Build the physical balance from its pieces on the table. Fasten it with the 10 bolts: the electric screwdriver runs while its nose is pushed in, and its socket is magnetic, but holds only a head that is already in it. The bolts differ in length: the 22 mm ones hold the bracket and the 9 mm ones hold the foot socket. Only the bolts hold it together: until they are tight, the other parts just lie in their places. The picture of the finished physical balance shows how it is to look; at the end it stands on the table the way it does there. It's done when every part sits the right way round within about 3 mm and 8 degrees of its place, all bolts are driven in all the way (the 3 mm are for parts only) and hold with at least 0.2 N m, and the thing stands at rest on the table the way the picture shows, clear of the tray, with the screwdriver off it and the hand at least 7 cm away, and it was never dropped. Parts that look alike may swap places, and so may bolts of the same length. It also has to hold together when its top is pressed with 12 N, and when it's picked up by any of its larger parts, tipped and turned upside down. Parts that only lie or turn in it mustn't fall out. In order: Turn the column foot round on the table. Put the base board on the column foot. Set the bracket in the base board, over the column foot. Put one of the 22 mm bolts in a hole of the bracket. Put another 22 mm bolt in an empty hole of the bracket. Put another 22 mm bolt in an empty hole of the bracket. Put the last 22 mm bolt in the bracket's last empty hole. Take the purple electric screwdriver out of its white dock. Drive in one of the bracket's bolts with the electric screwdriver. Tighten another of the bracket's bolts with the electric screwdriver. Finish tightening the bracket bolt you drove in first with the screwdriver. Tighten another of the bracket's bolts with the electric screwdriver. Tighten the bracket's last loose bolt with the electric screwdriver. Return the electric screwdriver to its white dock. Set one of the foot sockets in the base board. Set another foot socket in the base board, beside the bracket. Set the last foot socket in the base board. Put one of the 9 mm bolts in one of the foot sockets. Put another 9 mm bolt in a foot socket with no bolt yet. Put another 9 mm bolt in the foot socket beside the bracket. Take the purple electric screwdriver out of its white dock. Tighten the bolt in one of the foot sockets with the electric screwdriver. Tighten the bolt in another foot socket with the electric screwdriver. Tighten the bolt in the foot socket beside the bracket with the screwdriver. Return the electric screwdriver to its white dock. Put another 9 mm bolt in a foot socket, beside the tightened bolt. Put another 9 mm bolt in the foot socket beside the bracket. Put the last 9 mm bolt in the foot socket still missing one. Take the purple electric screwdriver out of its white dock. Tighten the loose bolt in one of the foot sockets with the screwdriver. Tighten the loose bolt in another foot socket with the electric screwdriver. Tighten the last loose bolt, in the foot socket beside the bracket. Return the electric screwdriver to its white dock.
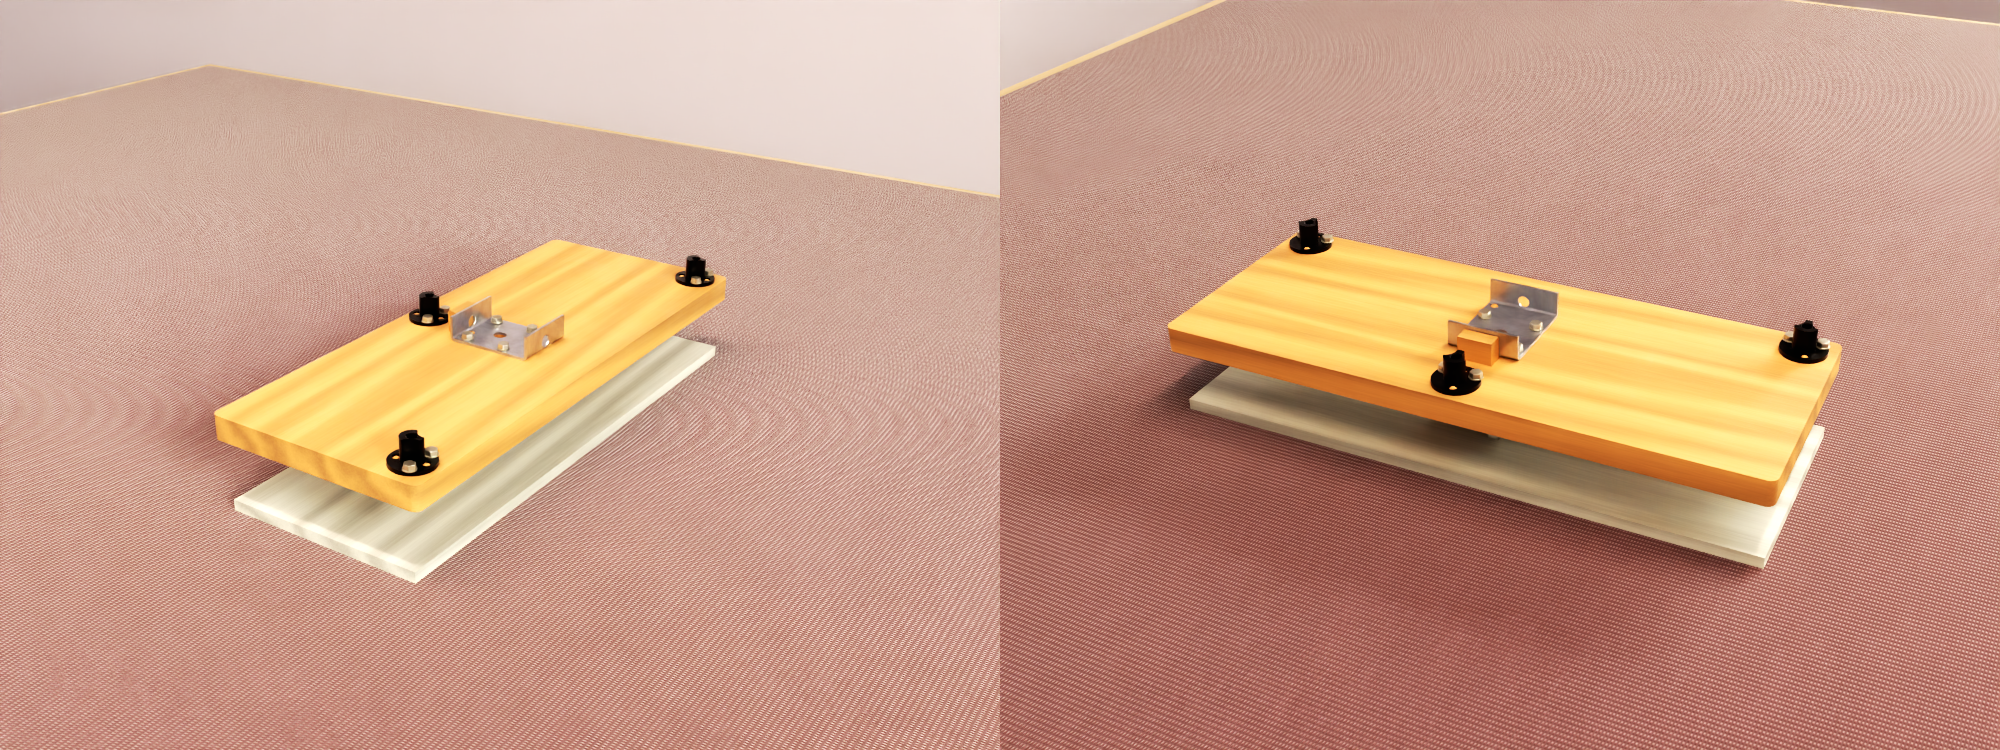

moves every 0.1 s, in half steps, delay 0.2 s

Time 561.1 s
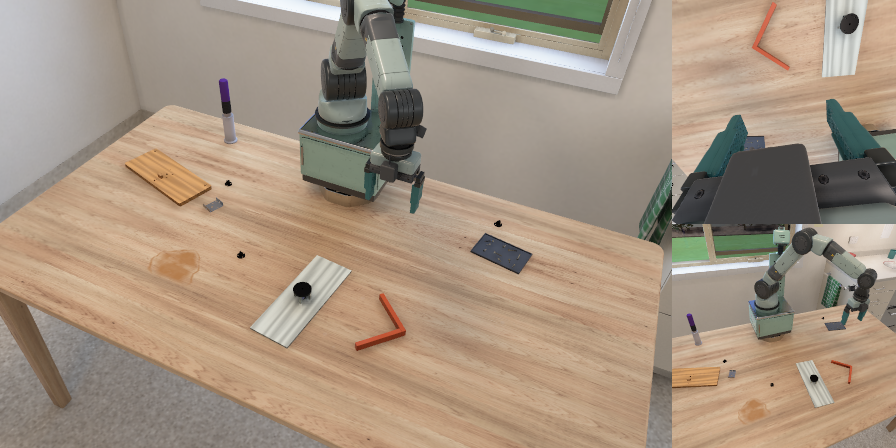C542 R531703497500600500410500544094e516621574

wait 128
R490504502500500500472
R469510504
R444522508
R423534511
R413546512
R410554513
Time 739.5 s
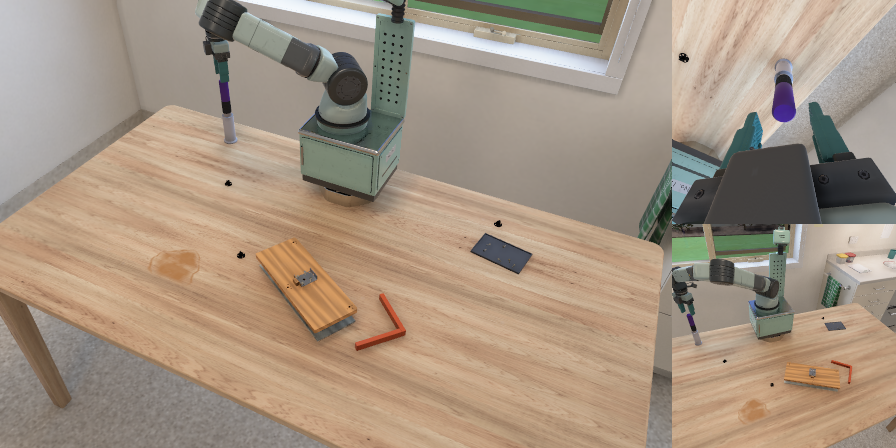C542 R407729692500600500462500593056e428648616

hold
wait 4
R500510500
R500528497
R500548497
R503564497
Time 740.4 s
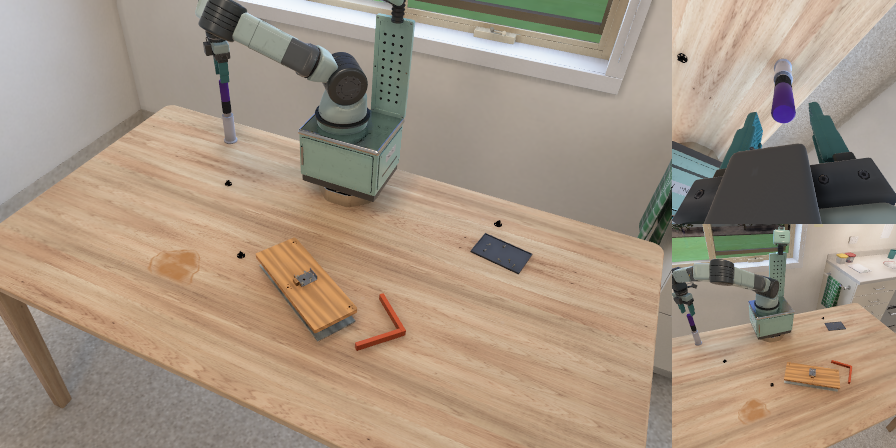C542 R407730692500600500462500592056e428648616

R503572500
R500574500
R500564500
R501548501
R500528500
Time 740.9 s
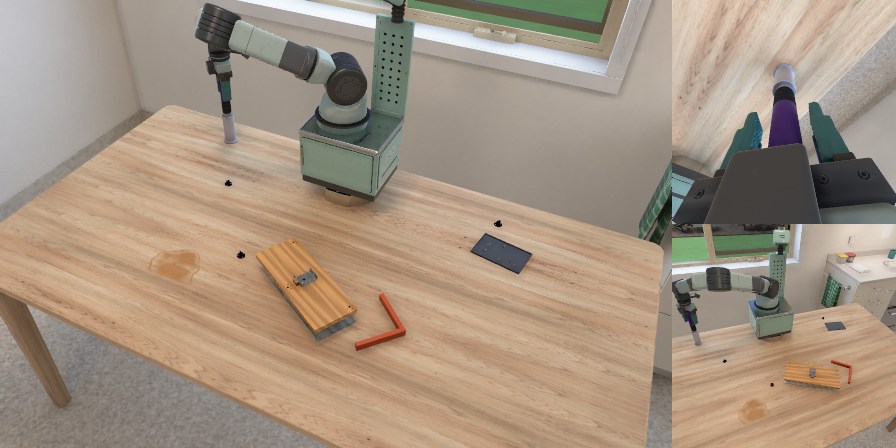C542 R407747691500600500462500592056e423655618

R500512500
hold
R500500500
R500500500500500500460
R500500500500500500460
R500500500500500500460
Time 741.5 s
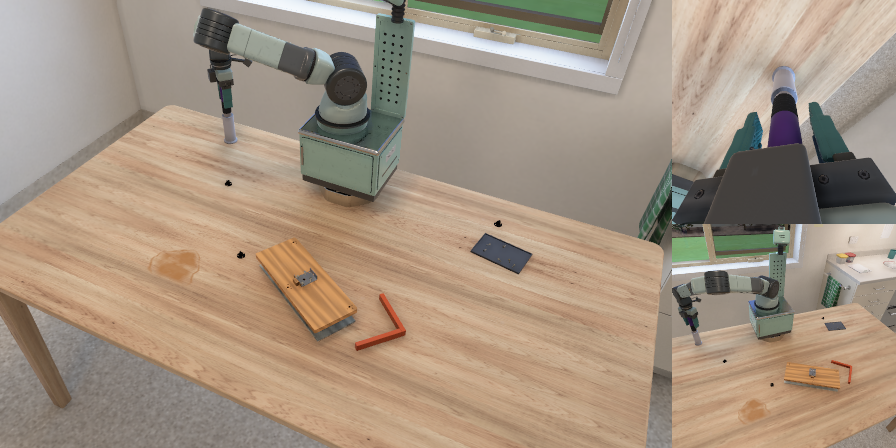C542 R407752691500600500462500593056e422659619

R500500500500500500460
R500500500500500500460
hold
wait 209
R500492500
R500474500
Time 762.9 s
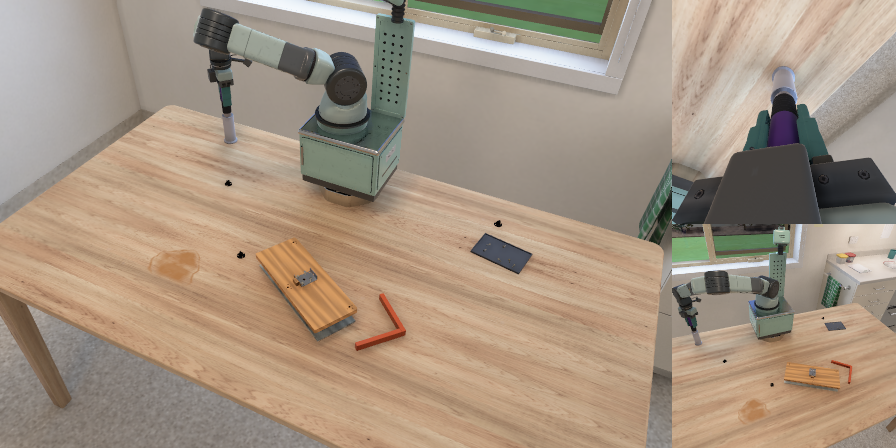C542 R407752691500600500462500593031e422659619

R500446500e511478488
R499420501
R499402501
R500396500
R498396496500498500500
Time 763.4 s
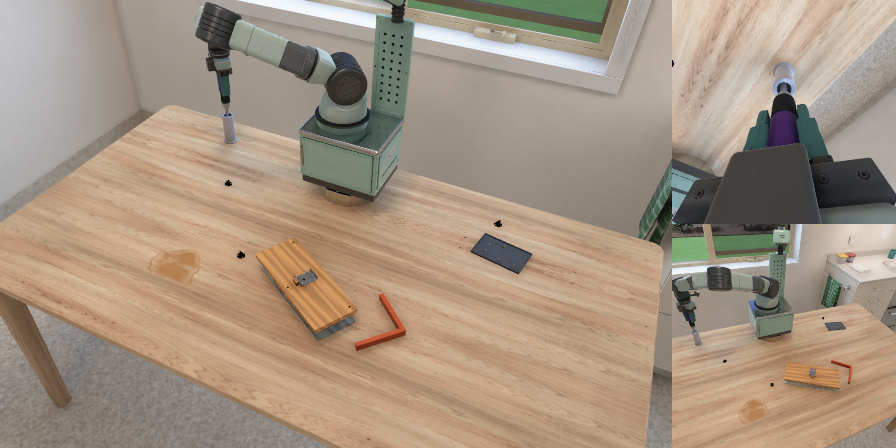C542 R407740692500600500462500593031e424654617

R495396490
R493406472501494501500
R489416447503488506500
R487434423502482507500
R485450410502480507500
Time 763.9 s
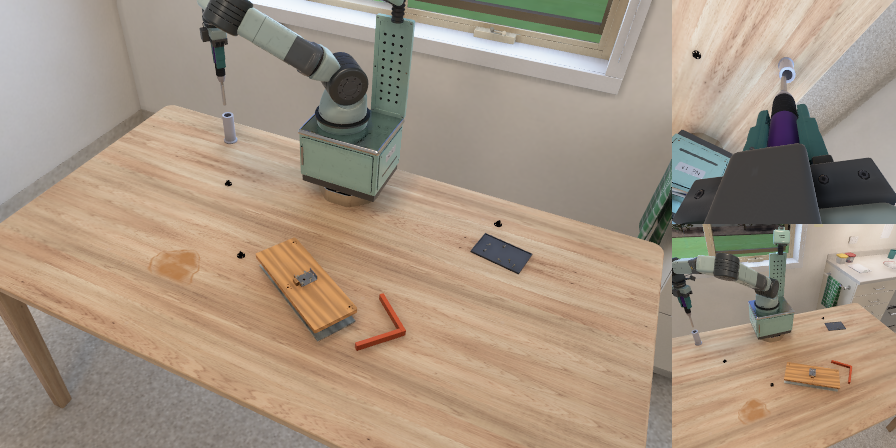C542 R406714687499600501459499591031e432642613

R484464404503478506500
R484472399503478508500
R484476396503478508500
R484482396500476508500
R486486400500476508500e554494438
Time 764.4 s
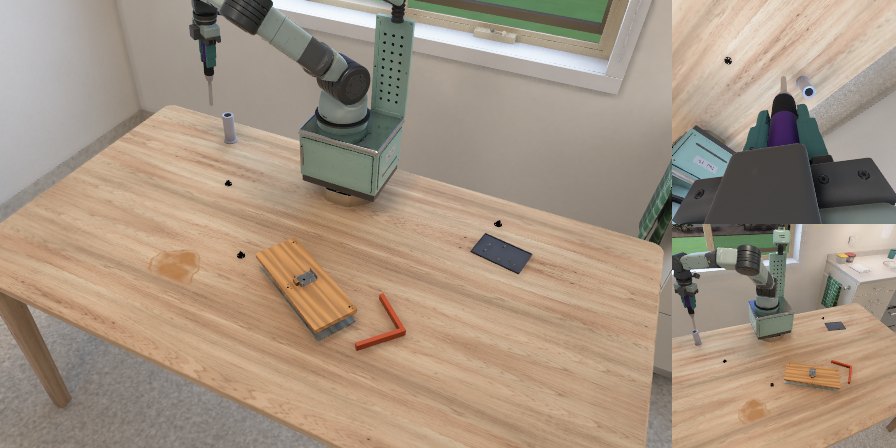C542 R403703663492600503443493582031e447633594

R484490396500476508500
R483492397500478508500
R484496396500476508500
R484500396500476508500
R484504396500476508500
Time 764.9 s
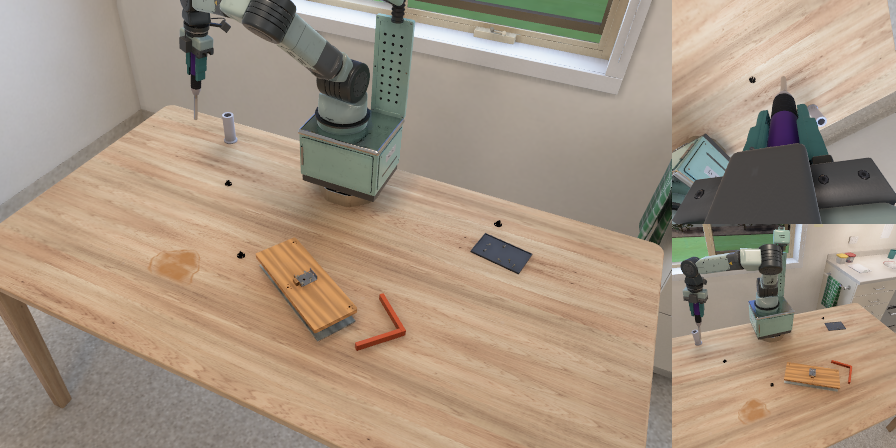C542 R398701636484599501428487568031e462631578

R484506396499476510500
R484508399499476510500
R484512393499476510500
R484516396499476507500
R484522399498476509500
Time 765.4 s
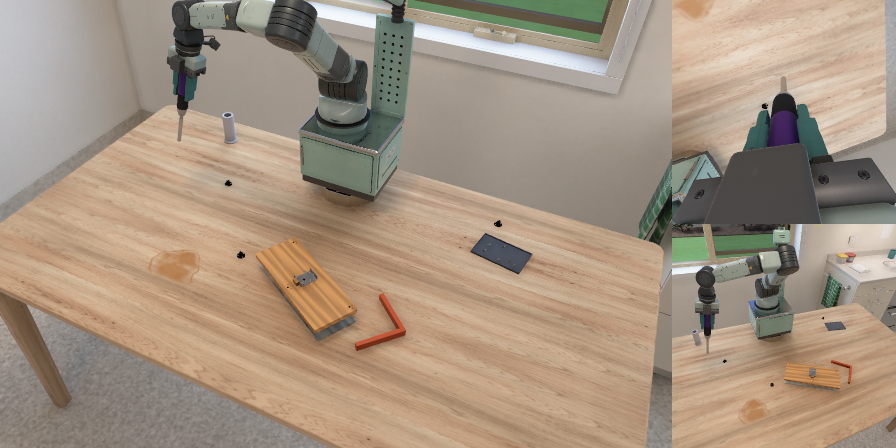C542 R394703609476597497416481551031e475632568

R484526402498476509500
R486534406498478509500
R488542413496480507500
R490546434497484506500
R494544459499490504500
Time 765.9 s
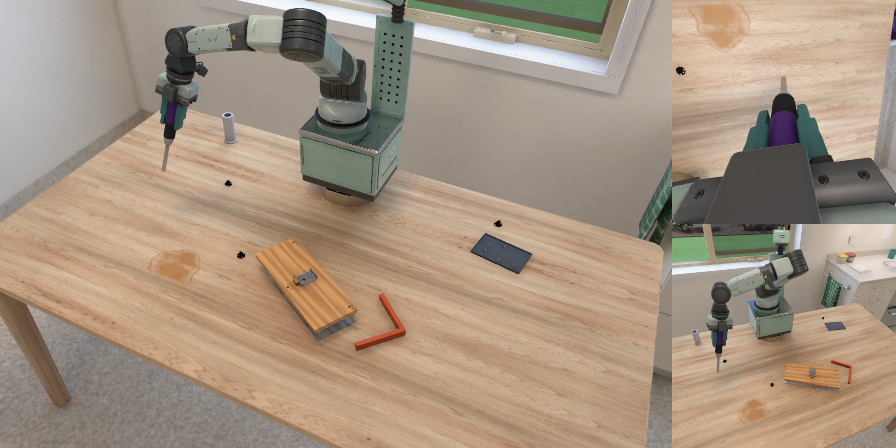C542 R390710583470595490409475533031e482636561

R498532482
R500516494500498500500
hold
R499498501500500500500
hold
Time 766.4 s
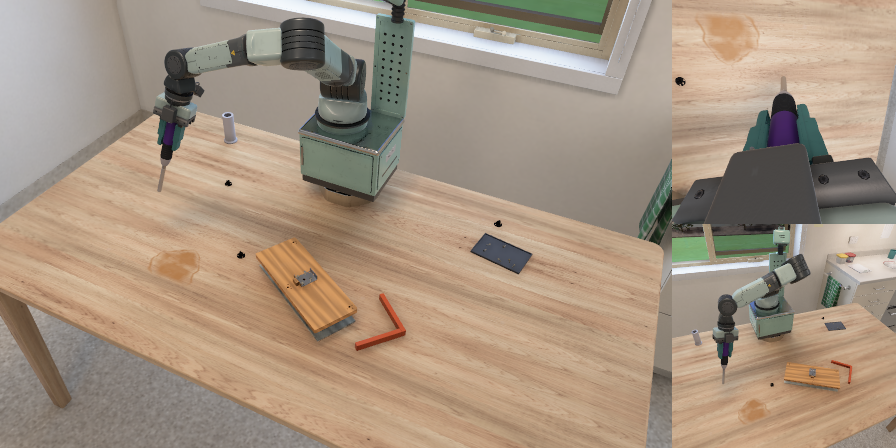C542 R389719575469594487407473526031e481639558

hold
R501498501
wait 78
R500498497500500503500
R502498486498502511500
R504498471494502524500
R512498454493504537500e573498483
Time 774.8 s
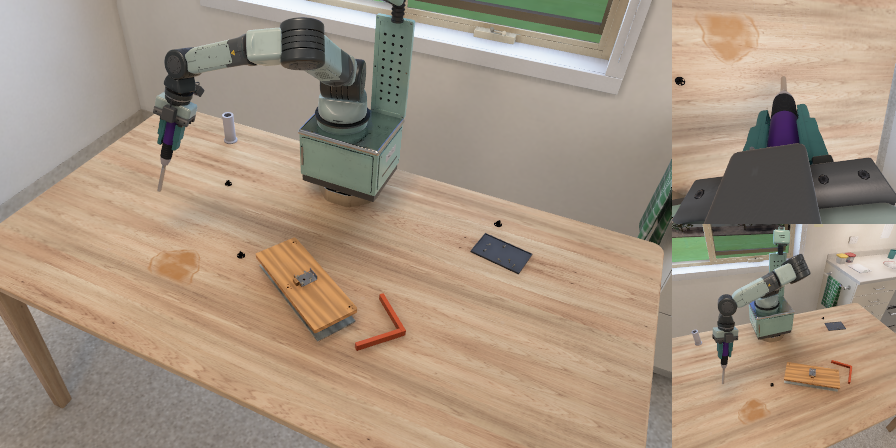C542 R389719575468594487408473527031e482639558

R519498444492506544500
R528496436492506547500e601520470
R537496433491506546500
R546496431492506541500e618568456
R551494435493506531500
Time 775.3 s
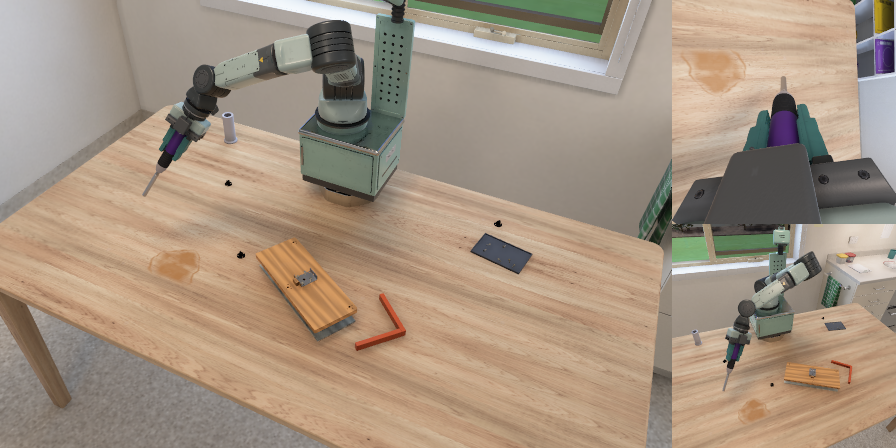C542 R393719563440578483422447533031e500640553

R558496434493506523500e610562484
R561498436494504516500
R568502437495504509500
R571504446497504500500
R576504450498504493500
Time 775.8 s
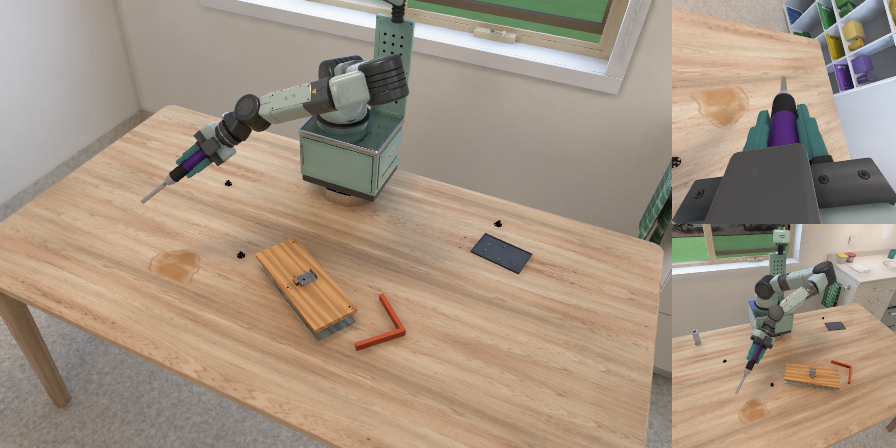C542 R407718546421558482440431540031e529655548

R576504453501502487500
R576506458502502483500
R576506458500502479500
R578502462502502474500
R582500464503502470500
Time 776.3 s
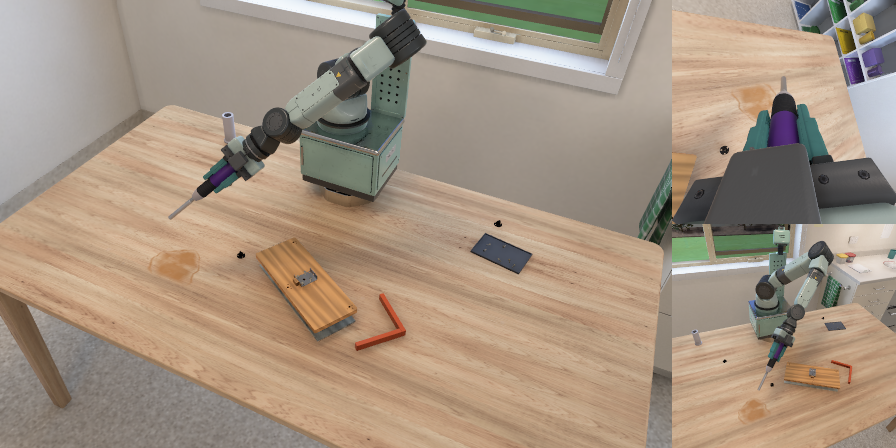C542 R426720533424564485437435543031e533634564

R585502466504502466500
R585504466505502462500
R584506471507504460500
R584506474507504457500
R584506476507502457500
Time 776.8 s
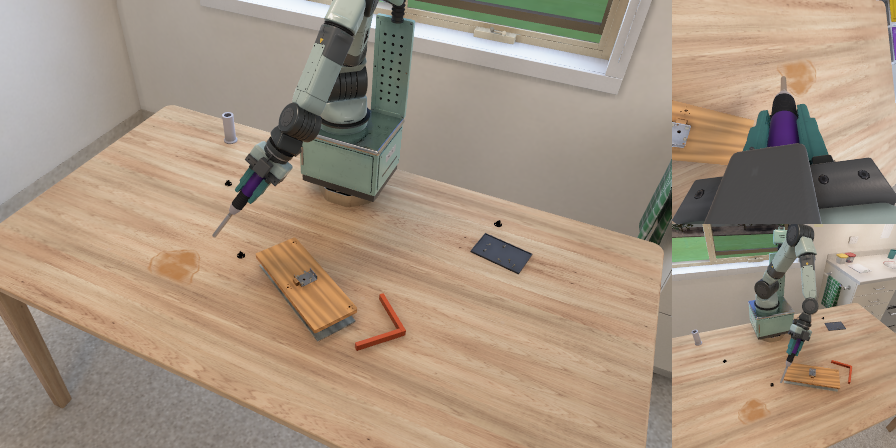C542 R448721524444582489423453543031e511616581

R585504478506502454500
R584504479508502453500
R578502482506502454500
R564502486507502463500
R545500489504502474500
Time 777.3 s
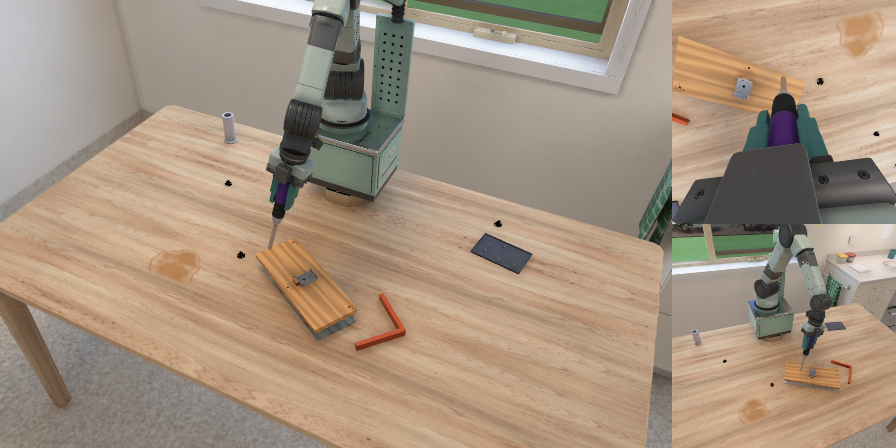C542 R470721518480598497411483543031e501615583

R524502495502502486500
R507500498500502494500
hold
R499500499
hold
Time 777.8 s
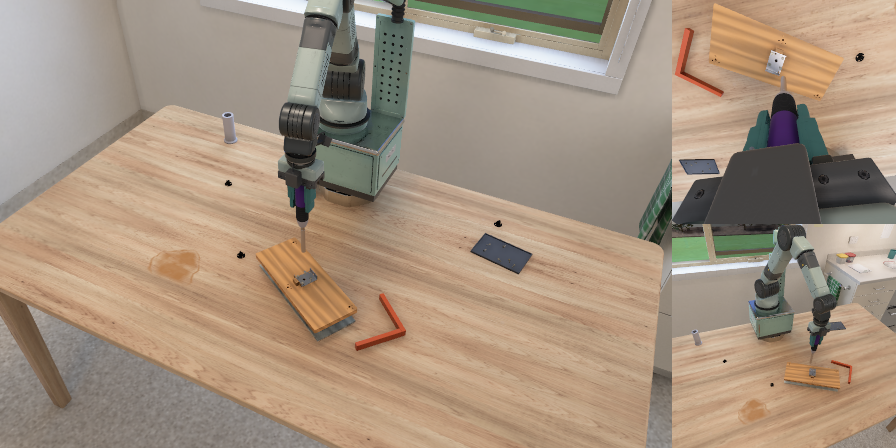C542 R481722516500600500410500544031e498616581

hold
hold
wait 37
R503508497
R507524490
R513540482
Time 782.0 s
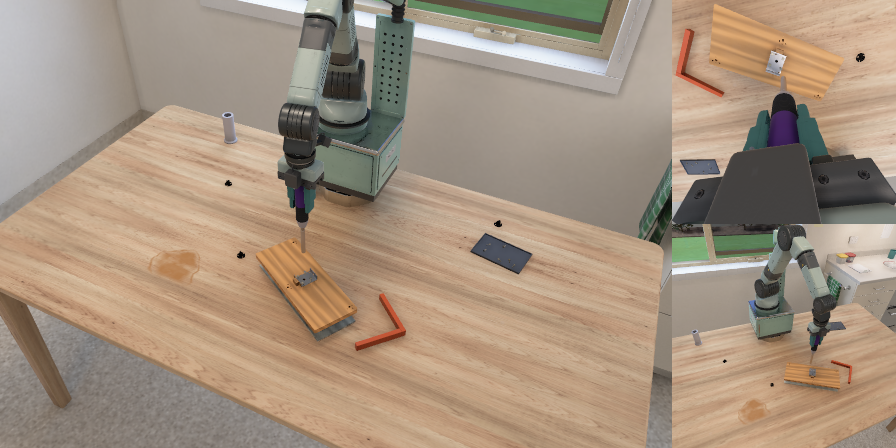C542 R481722516500600500410500544031e498616581

R519548476
R516546482
R508540491
R500528497
R499520499
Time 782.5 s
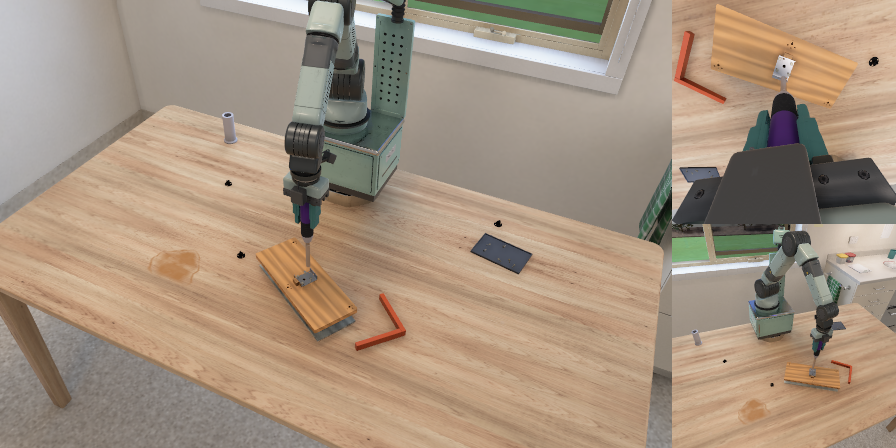C542 R484732512500600500410500544031e498621573

R499510499
R500502500
hold
hold
hold
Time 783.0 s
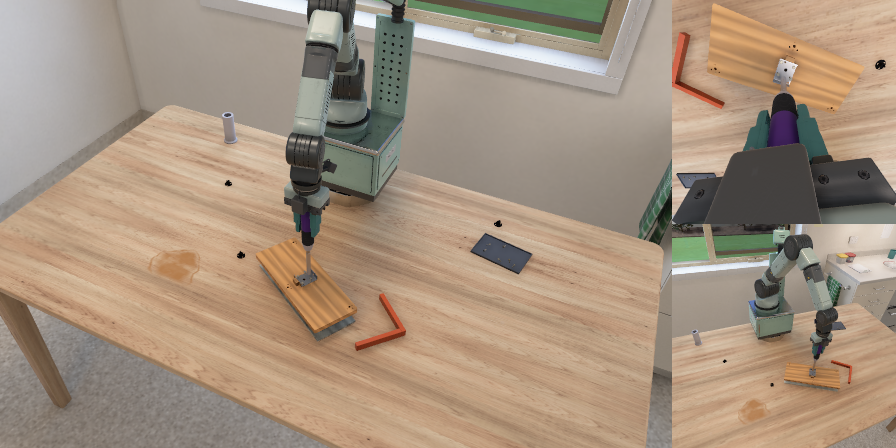C542 R484737511500600500410500544031e498623570

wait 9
R500502500
R500508500
R500514500
R500512500
R500510500
R500506500
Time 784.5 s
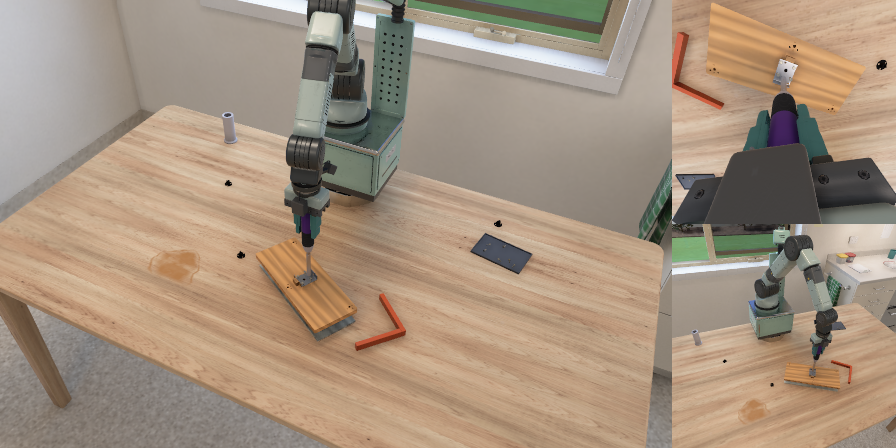C542 R484738511500600500410500544031e497624570

R500504500
hold
hold
hold
hold
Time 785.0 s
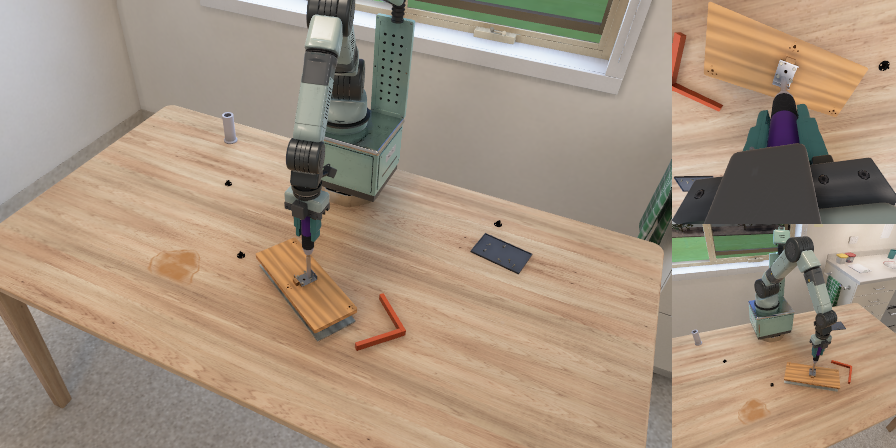C542 R484740511500600500410500544031e497625569

hold
hold
hold
hold
hold
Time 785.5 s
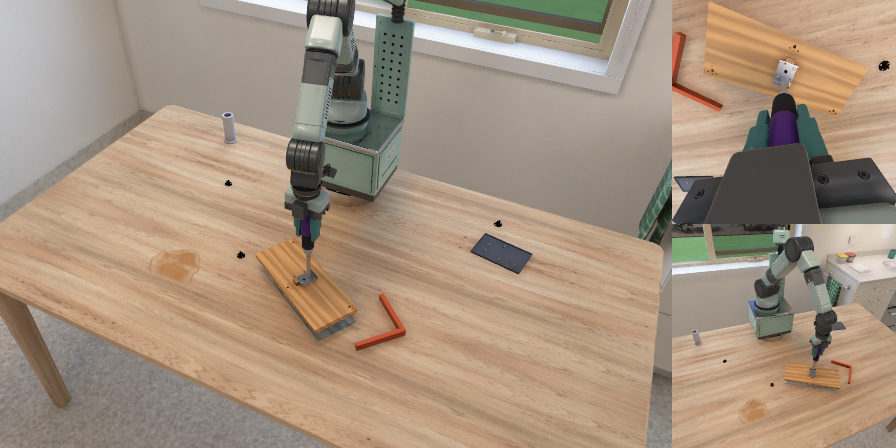C542 R484740511500600500410500544031e497625569

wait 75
R500490500
R500478500
R504466493
R506462484
R506478484
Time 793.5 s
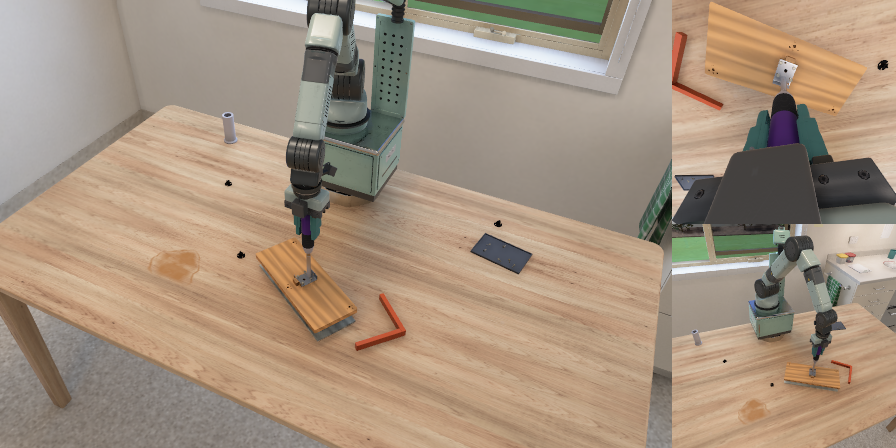C542 R484738512500600500410500544031e497624570

R502504489
R500516494
R500514497
hold
R500502500
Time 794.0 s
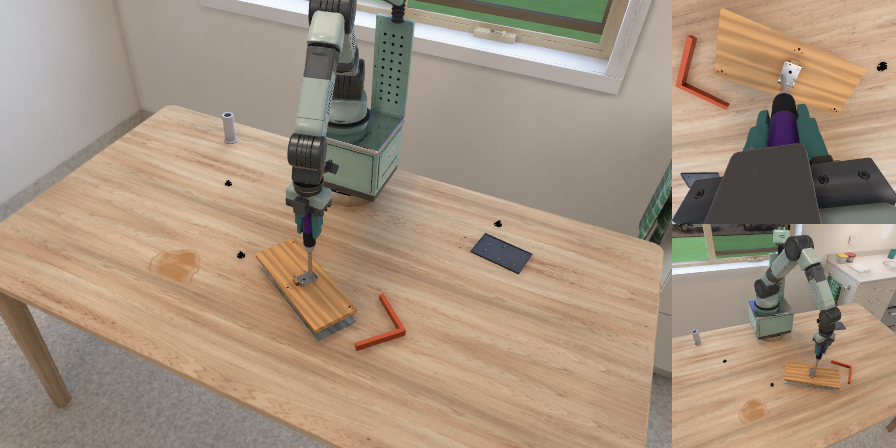C542 R485736509500600500410500544031e498624569

hold
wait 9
R500500500
R501504501
R503508500
R503512500
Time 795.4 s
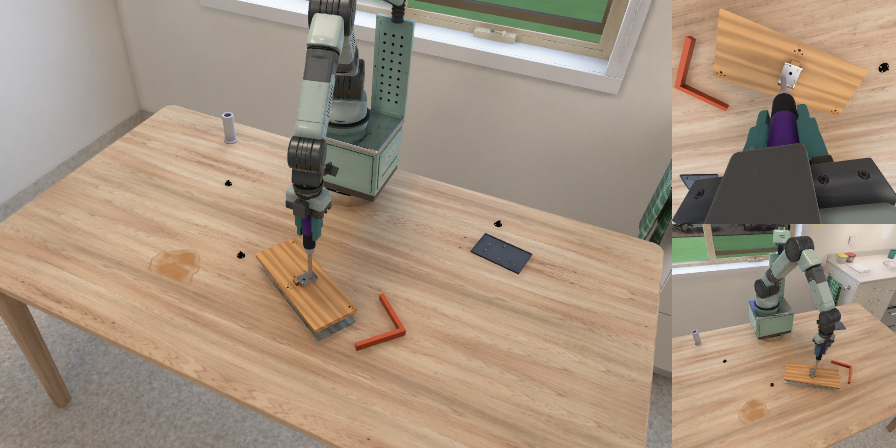C542 R485737508500600500410500544031e498625569

R501516501
R500516503
hold
R499510501
hold
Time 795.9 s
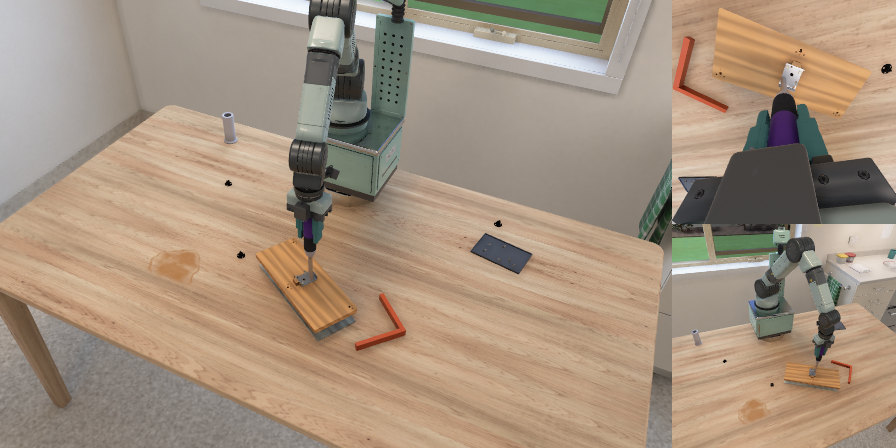C542 R486739508500600500410500544031e498625568

R500510503
hold
hold
hold
hold
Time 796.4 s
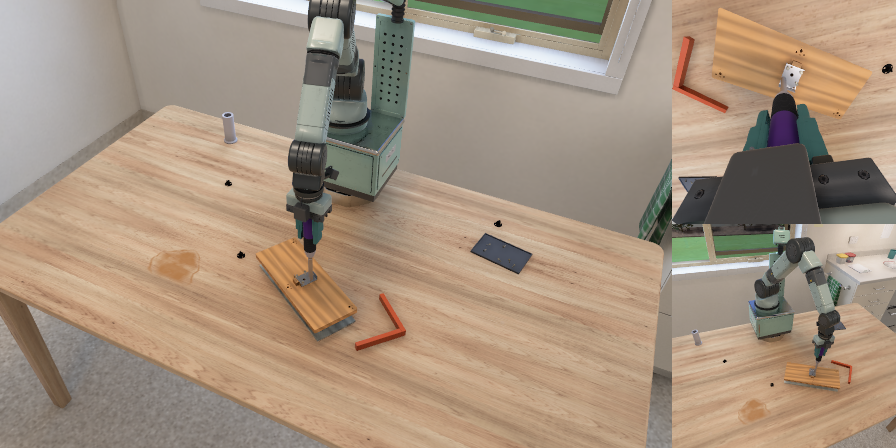C542 R485739508500600500410500544031e498626567

R500510503
hold
hold
hold
hold
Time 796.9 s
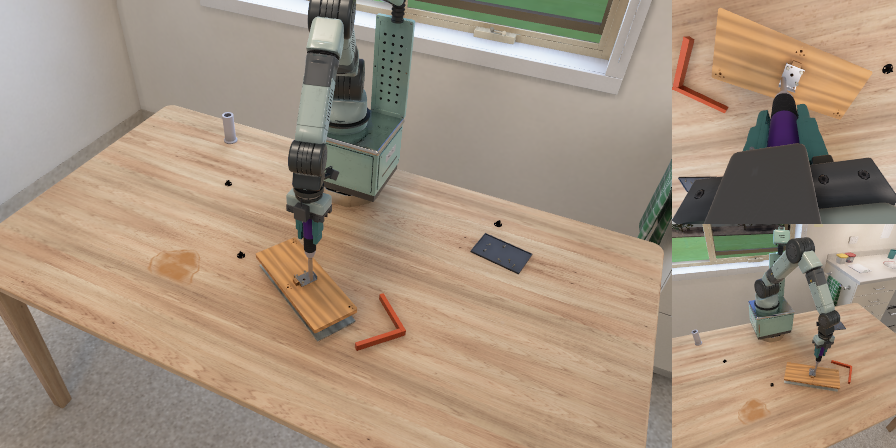C542 R485740508500600500410500544031e498626567

hold
hold
hold
hold
hold
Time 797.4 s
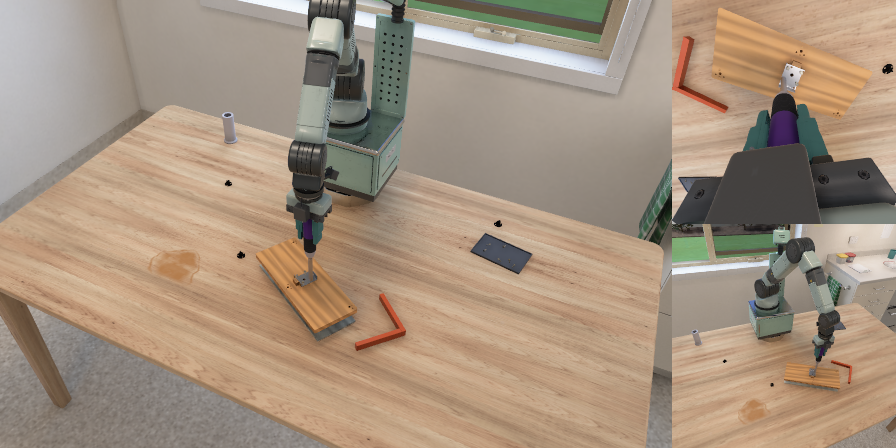C542 R485740508500600500410500544031e498626567

R500510503
hold
hold
hold
hold
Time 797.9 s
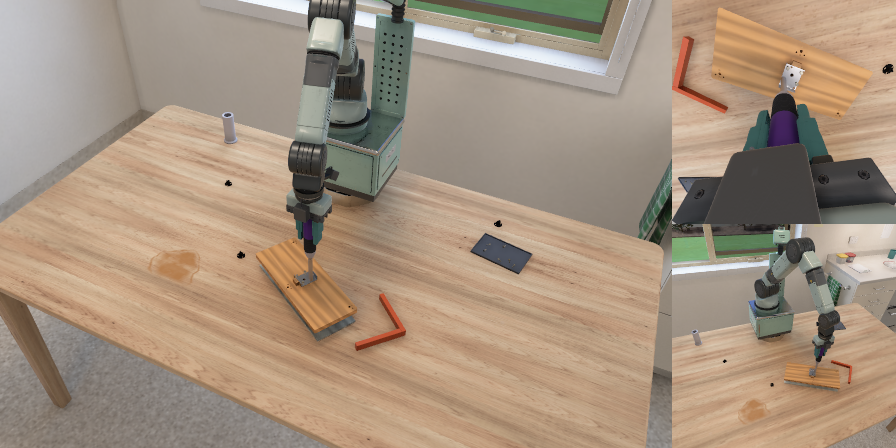C542 R486740508500600500410500544031e498626567

hold
hold
hold
hold
hold
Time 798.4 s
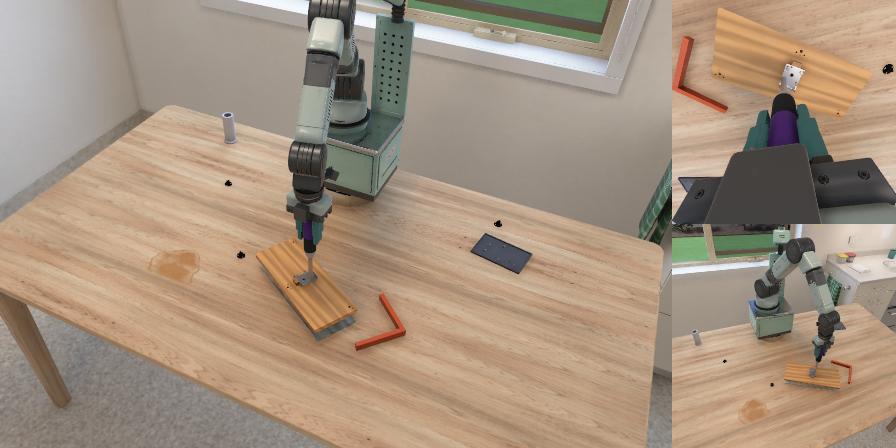C542 R486740508500600500410500544031e498626567

hold
R500510503
R500512503
R500512503
hold
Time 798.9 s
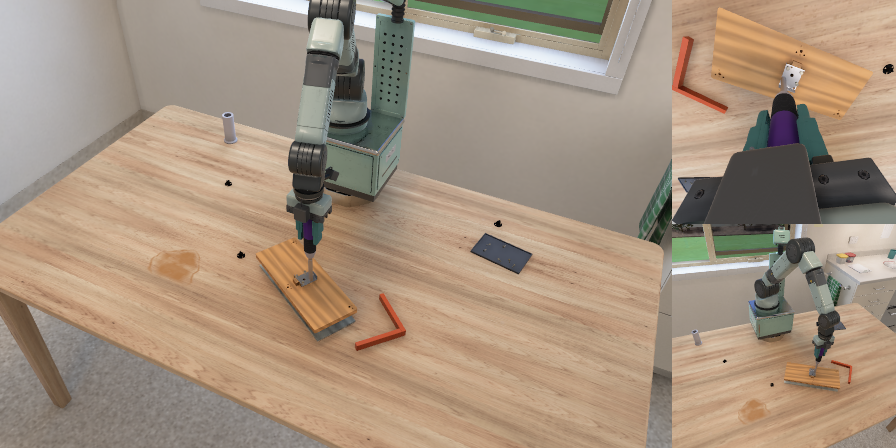C542 R486740508500600500410500544031e498626567

hold
R499510501
hold
hold
R500510503
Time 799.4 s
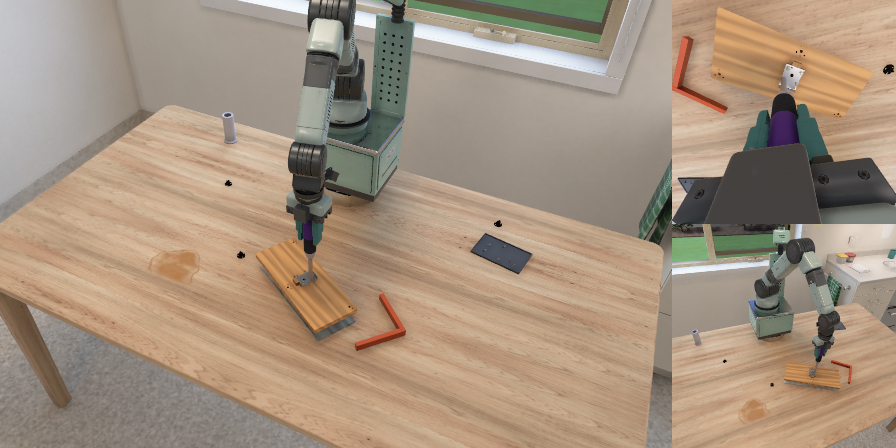C542 R485741508500600500410500544031e498626567

hold
R500510503
hold
hold
hold
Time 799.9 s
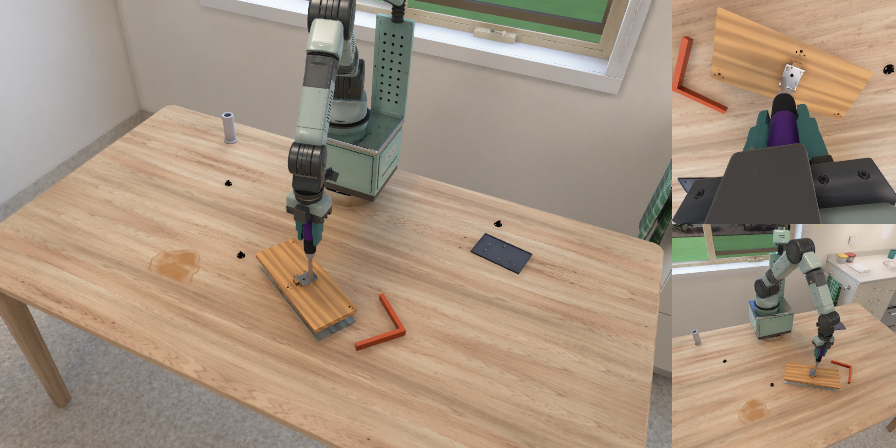C542 R485741508500600500410500544031e498626567

hold
R500510503
hold
hold
R500510503
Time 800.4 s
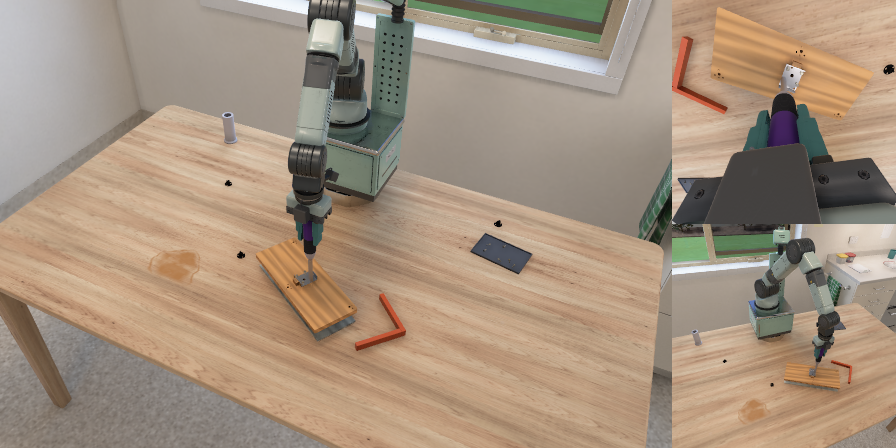C542 R485741508500600500410500544031e498626567

hold
hold
R500508503
R500504503
R500502503
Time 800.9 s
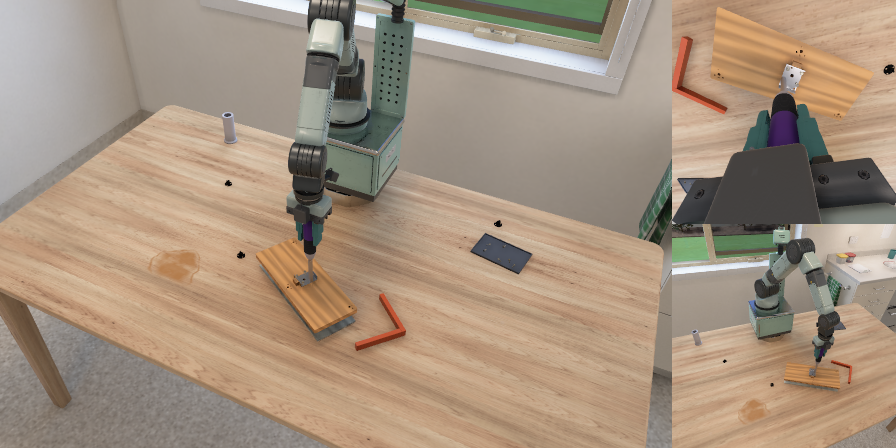C542 R485741508500600500410500544031e498626567

R500502503
R500500503
hold
hold
hold
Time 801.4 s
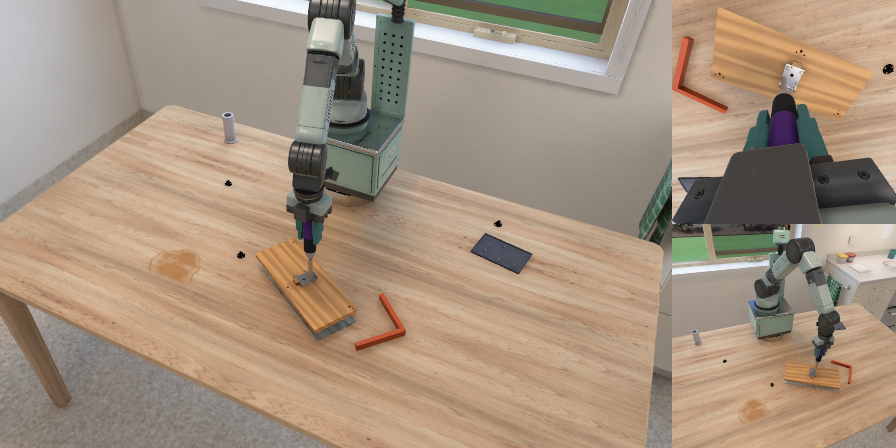C542 R486740508500600499410500544031e498626567

hold
hold
hold
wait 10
R496504502501500496500
R490504502500500492500
